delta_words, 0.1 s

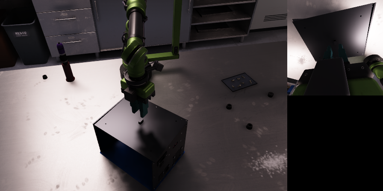R -35 585 546, 1 100 -1, -80 2 60, 23. Camera 1587, -3 69 72, 100 4 0

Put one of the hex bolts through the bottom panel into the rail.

R right 2 up 1 away 2 ccw 1 close 7
